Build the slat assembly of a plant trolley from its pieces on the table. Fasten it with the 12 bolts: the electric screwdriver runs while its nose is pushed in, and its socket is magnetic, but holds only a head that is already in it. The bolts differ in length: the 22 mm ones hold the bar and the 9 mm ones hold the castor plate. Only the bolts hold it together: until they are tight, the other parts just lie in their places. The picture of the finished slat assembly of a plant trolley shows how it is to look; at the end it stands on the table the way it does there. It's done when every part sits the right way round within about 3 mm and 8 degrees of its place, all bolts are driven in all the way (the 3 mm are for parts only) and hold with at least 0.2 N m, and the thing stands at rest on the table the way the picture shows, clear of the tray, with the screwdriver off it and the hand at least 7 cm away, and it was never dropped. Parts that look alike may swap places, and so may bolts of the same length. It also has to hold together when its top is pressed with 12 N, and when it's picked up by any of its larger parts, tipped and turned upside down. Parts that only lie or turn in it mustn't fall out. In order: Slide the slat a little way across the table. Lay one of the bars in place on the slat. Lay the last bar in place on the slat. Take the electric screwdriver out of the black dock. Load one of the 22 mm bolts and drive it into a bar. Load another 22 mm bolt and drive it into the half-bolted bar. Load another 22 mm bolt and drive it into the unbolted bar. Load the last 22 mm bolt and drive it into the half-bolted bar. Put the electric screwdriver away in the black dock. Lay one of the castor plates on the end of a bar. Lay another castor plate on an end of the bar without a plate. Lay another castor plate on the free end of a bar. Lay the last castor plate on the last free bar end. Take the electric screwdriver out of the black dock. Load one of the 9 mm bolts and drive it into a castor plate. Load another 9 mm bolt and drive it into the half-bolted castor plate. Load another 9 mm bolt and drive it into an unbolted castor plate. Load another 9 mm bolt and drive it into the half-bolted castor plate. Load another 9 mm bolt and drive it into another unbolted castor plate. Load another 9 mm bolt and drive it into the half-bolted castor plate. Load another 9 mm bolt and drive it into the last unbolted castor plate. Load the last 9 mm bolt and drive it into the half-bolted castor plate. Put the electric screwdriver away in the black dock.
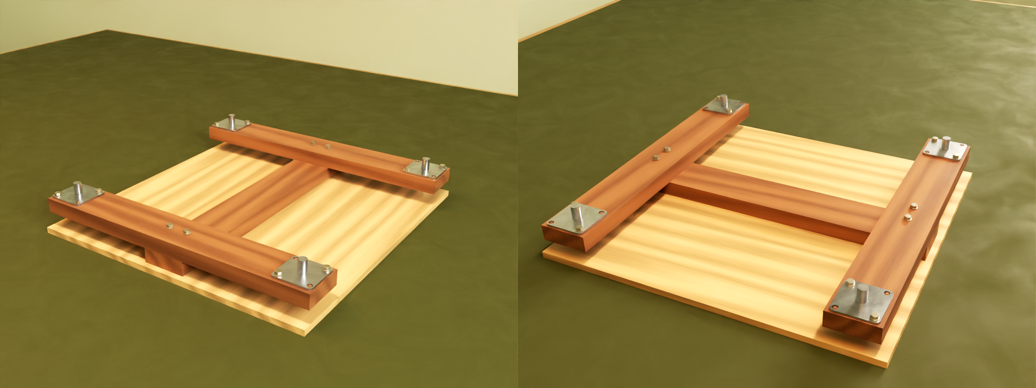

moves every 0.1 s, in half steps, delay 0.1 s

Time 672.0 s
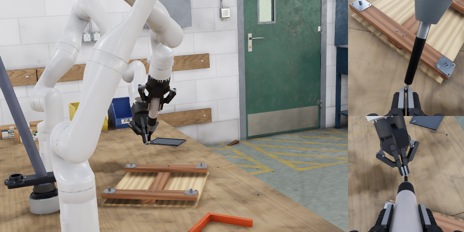C511 R480575679481581555598518507032e478476566 L469613708516577438411483457002e415486754

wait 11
L500498500
L501496498
L502494496
L502496496
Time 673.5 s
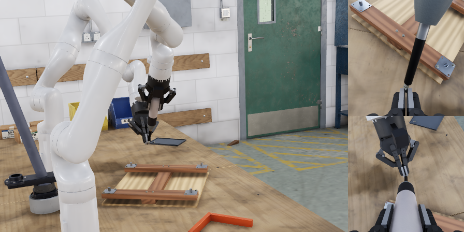C511 R480575679481581555598518507032e478476566 L469613708516577438412483457002e414485753

L501496498
L501496498
L499496497499502497500
L497498497
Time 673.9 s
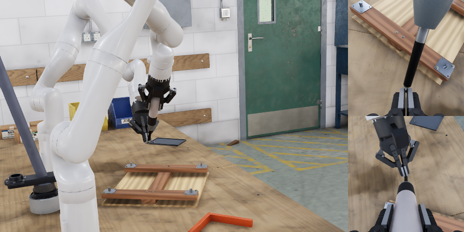C511 R480574679481581555598518507032e478475566 L469612708516577438411484457002e414485753

L497498497502504494500
L498498499505508489500
R502500501 L500498500504512484500
R502500501500502500500 L503498499503512486500
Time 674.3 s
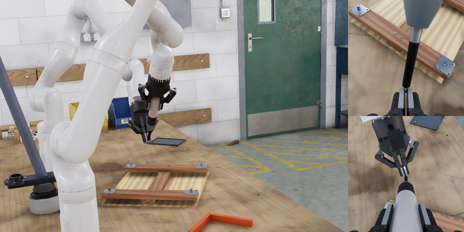C511 R480574679480581555598518508032e479476566 L469612708518577439409490461002e413484753

R502500501498510506500 L504498500503510486500
R500500500495520511500 L503498499503508488500
R499500502494526515500 L502498501501506492500
R500500500494526515500
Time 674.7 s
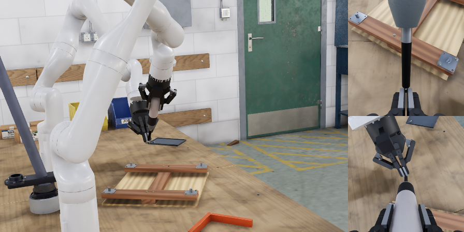C511 R480575679481581555597525498032e478475566 L470612707521577440406499467002e410485755

R500498500496524516500 L500498500
R500500500497522514500
R500498500498508506500
R500498500500490494500
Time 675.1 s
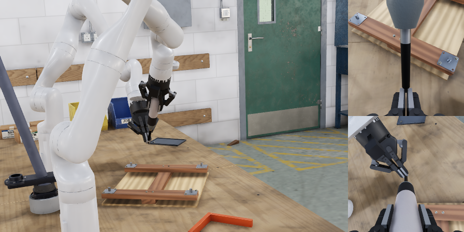C511 R480575679481581555592534481032e476475567 L470612708521577440405500467002e410485755

R500500500504488491500
R500500500502494494500
hold
hold
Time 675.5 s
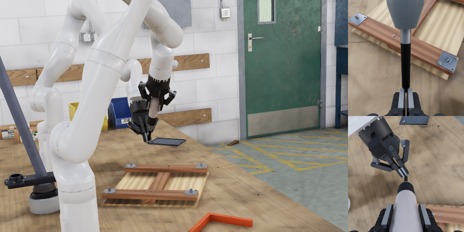C511 R480574679481581555594530488032e476475567 L470612708521577440405500468002e410485755

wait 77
L501500498500500500514
L501500498500500500506
L500500500
hold
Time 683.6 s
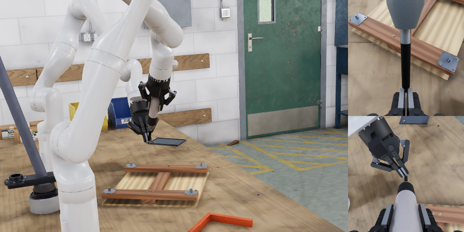C511 R480575679481581555594530487032e476475567 L470612707521577440405500468013e410485755

hold
R501494498
R502490494
R504482491 L498498506
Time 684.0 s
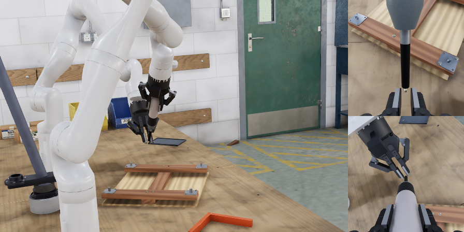C511 R480575679481581555595530487032e476475567 L470612707521577440405500468012e410485755

R505478487500498500500 L497494514
R519482491496492494500 L495490522
R535492493490486487500 L494490526
R550498495486478481500 L496496535503492510500
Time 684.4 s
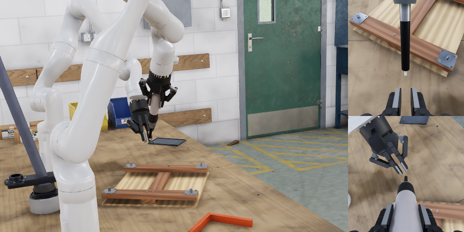C511 R482571676482583553595528490032e475474565 L469611710521577440405500468012e408484755

R561498495484470476500 L499504545505484519500
R568496493482466475500 L502508557508478527500e535488462
R568498493479466476500 L503510571510472532500
R568498491479466478500 L503510577514470534500
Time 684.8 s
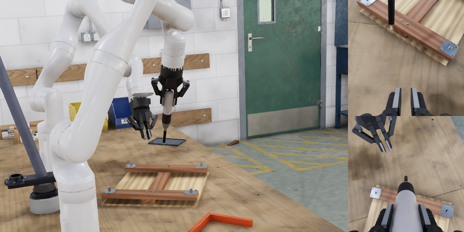C511 R496570675487592536599510510032e480479575 L469611722516582446412488455012e413482749

R566498492478464480500 L502512579516468535500
R570498494477464482500 L504512580516466535500
R570498494478464485500 L503514581517464533500
R568500493477464486500 L503514581519464532500
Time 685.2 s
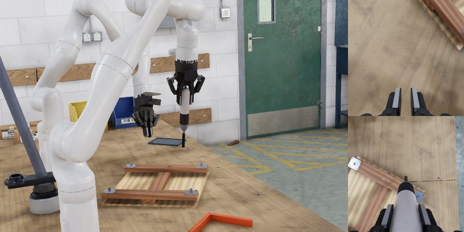C511 R511570673493598517594500535032e486490588 L469614739506590458431473433012e421483744

R565504494477466488500 L504510580520464530500
R547518496482474491500 L505510582520464530500
R526532495490484494500 L504512584523462529500
R511534500 L504514584525462528500
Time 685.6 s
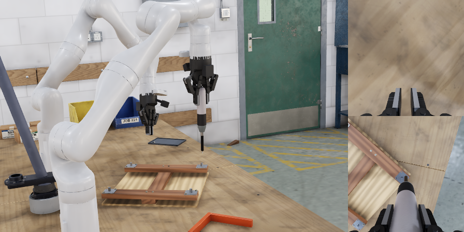C511 R522572672498600502584500554032e489500599 L470616757496596471459472413012e431487741

R504528502498498499500 L504514586526460526500
R503518499 L504514586527460524500
R501512498 L504514584528460522500
R500504500 L506524576527464518500
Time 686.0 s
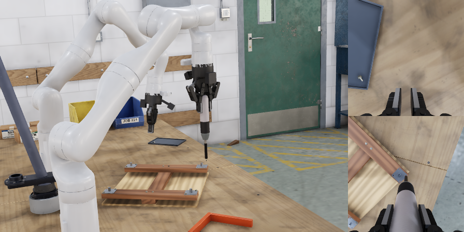C511 R523578672499600500583500556032e490501600 L471619773485598484488482402012e440492740

R500500500 L503544566524468514500e558552496
L503554546517480511500
L502550520508492506500
L502532505
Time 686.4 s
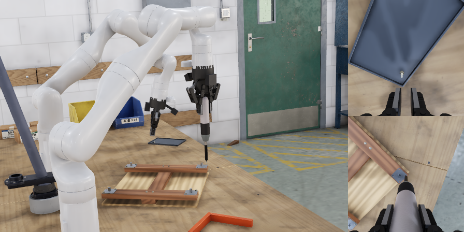C511 R523579672499600500583500556032e490501600 L471627787476597495512498401012e451503740

L500516500
hold
hold
hold
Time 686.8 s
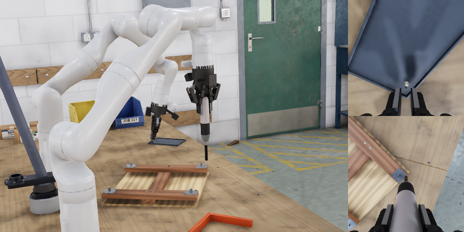C511 R523579672499600501583500556032e490501600 L472631788476597497512500401012e453505741

hold
hold
hold
hold
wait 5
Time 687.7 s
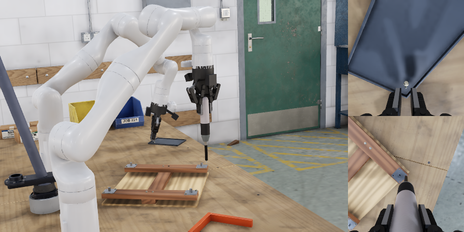C511 R523579672499600500583500556032e490501600 L472631788476597497512500401012e453505741

hold
hold
hold
hold
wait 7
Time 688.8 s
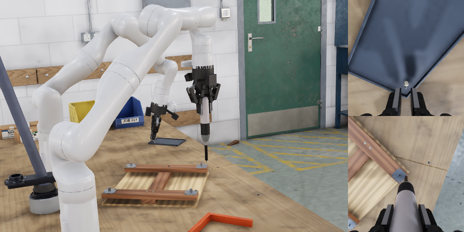C511 R523579672499600500583500556032e490501600 L472631788476597497512500401012e453505741

hold
hold
hold
hold
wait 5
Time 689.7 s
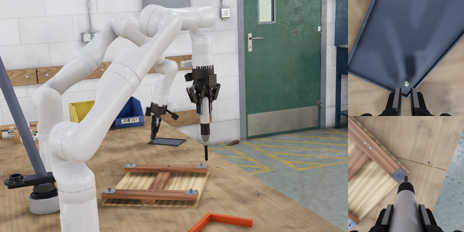C511 R523579672499600500583500556032e490501600 L472631788476597497512500401012e453505741

hold
hold
hold
hold
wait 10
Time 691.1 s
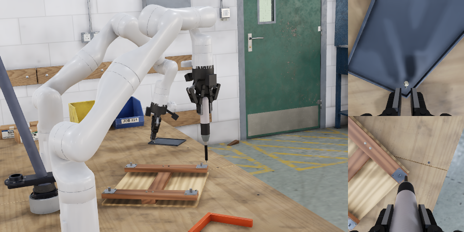C511 R523579672499600500583500556032e490501600 L472631788476597497512500401012e453505741

hold
hold
hold
hold
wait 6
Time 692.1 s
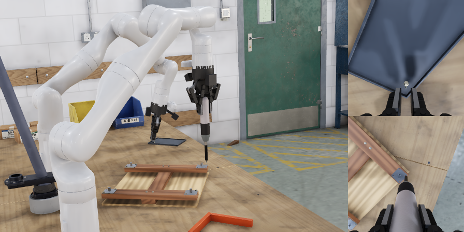C511 R523579672499600500583500556032e490501600 L472631788476597497512500401012e453505741

hold
hold
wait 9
L500500500500500500496
R498500499 L496502498500502504500
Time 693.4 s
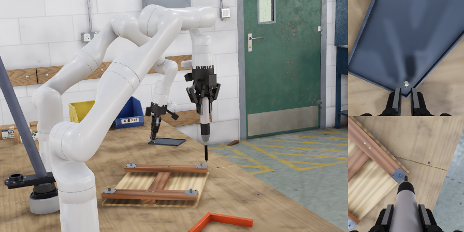C511 R523579672499600500583500556032e490501600 L472631788476597497512500401010e453505741

R498504499 L490504498499508513500
R498506499 L490508498499508513500
R498504499 L496510500500504506500
R498502499 L499510502
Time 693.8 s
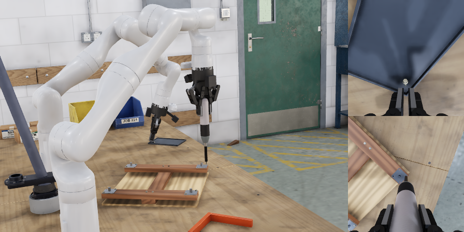C511 R523580672499600500583500556032e490501599 L470632788470595498508500400006e455507740

R500502500 L500508500
R500502500 L501504503
R500502500 L498504504
R500502500 L498506504
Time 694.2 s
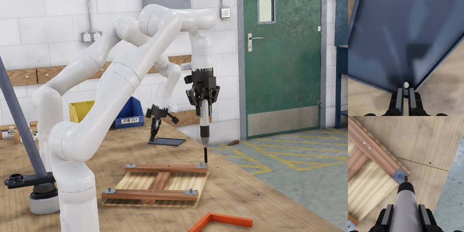C511 R523581672499600500583500556032e490501599 L470633788469595498508500400006e456509741

L498506504
hold
R500498500
L498502499500500500494
